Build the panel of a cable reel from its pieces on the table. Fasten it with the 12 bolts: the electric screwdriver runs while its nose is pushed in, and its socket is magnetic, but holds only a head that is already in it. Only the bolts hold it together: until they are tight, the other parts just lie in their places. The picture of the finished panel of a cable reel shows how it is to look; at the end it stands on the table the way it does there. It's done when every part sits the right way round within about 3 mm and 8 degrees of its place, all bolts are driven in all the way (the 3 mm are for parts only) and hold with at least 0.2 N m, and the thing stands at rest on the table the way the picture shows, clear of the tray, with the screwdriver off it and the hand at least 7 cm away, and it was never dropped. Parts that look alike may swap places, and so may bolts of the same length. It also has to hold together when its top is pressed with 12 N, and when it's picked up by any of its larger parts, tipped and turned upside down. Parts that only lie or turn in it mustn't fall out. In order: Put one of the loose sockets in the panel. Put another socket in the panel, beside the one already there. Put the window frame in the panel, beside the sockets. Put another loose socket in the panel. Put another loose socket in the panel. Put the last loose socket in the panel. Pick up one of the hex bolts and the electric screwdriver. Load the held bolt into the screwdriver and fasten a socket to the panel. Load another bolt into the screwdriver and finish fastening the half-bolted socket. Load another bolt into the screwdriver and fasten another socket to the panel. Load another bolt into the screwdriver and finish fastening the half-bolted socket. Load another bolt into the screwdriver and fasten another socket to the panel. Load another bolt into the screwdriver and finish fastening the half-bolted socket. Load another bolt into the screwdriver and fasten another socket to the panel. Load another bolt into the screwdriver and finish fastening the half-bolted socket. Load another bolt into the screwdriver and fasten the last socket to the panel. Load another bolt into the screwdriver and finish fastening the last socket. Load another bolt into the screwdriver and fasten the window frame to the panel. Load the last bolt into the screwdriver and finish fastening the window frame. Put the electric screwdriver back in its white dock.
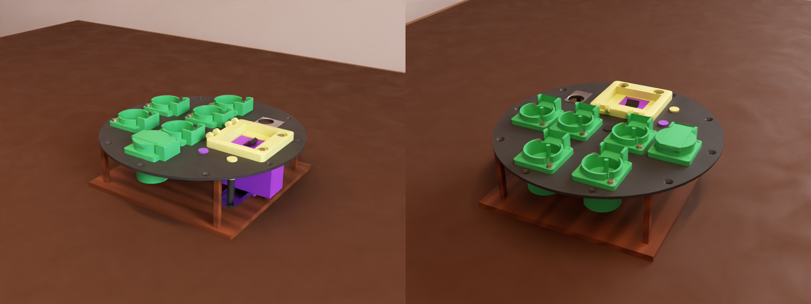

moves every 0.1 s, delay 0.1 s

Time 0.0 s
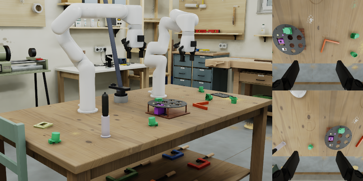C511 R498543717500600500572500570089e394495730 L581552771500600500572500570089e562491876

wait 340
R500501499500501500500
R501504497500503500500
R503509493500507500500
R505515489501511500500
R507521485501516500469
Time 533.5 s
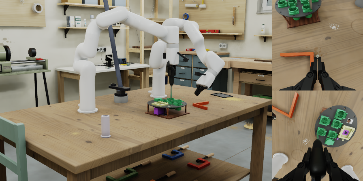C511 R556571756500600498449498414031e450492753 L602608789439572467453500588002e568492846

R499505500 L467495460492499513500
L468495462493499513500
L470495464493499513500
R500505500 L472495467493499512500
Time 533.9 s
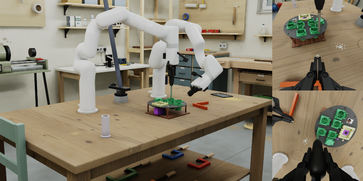C511 R556571756500600498449498414031e450492752 L587605770426553459452500587002e573495842

L476496471494499510500
R500506500 L484498478496499507500
L488499484497500505500
L494499491498500503500
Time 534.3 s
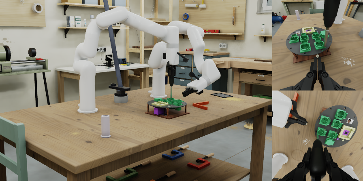C511 R556571756500600498449498414031e450492752 L578604760420540455451500587002e577498837

R500505500
R500506500 L500500499
hold
hold
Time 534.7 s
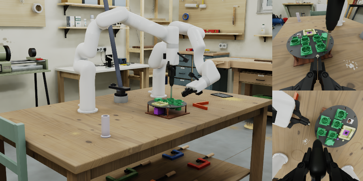C511 R556571756500600498449498414031e450492753 L576603757419537455451500587002e578499836

hold
hold
hold
R500506500
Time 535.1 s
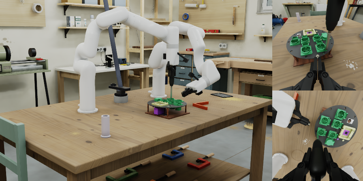C511 R556571756500600498449498414031e450492753 L576603757419537455451500587002e578499836

hold
hold
hold
hold
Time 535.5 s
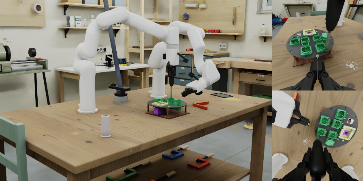C511 R556572756500600498449498414031e451492753 L576603757419537455451500587002e578499836

R500505500500500499500
hold
hold
hold
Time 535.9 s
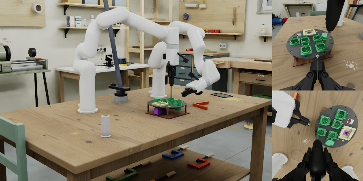C511 R556572756500600498449498414031e451492753 L576603757419537455451500587002e578499836

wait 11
R500504500
R499502500
R499500500
R499499500500499499500
R500499500500497500500
R500499500500497500500
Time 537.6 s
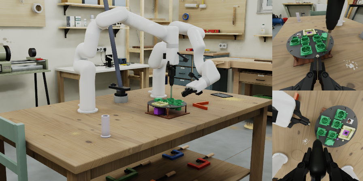C511 R556571756500600498450498414031e450492752 L576603757419537455451500587002e578499836

R500497499500498500500
R499495499
R500493500500499500500
R500491501
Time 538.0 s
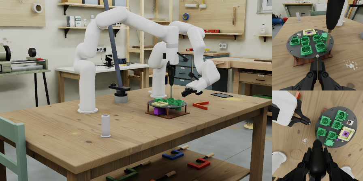C511 R555571756501600498453499412031e450491752 L576603757419537455451500587002e578499836

R499491501500500500500
R497493501
R497495501
R498497502
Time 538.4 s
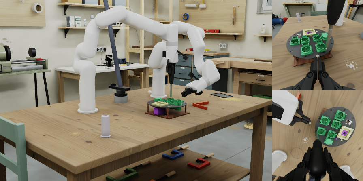C511 R555568756501600498453499412031e449491751 L576603757419537455451500587002e578499836

R498499501
hold
hold
hold
